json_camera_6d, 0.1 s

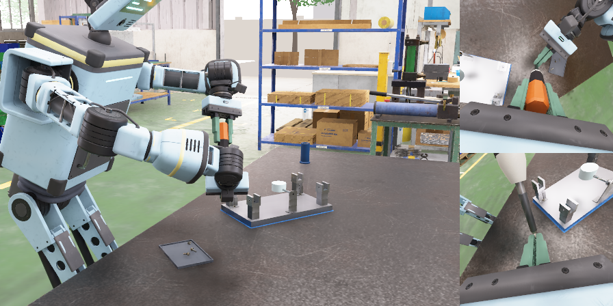R -13 124 1436, -5 45 89, 100 -1 6, 3. L -20 -40 1492, 4 96 -27, -86 -10 -50, 30. Base. Camera 558, 0 -97 -22
{"right": {"position": [-0.013, 0.124, 1.436], "rotation": [-0.041, -0.892, 0.449, 0.998, -0.013, 0.065], "gripper": 0.003}, "left": {"position": [-0.020, -0.040, 1.492], "rotation": [0.504, -0.252, -0.826, -0.863, -0.104, -0.495], "gripper": 0.030}, "base": [0.000, 0.000, 0.000]}

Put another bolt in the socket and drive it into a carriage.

{"right": {"position": [-0.013, 0.122, 1.437], "rotation": [-0.041, -0.893, 0.448, 0.998, -0.013, 0.065], "gripper": 0.000}, "left": {"position": [-0.020, -0.041, 1.492], "rotation": [0.505, -0.251, -0.826, -0.863, -0.104, -0.495], "gripper": 0.000}, "base": [0.000, 0.000, 0.000]}
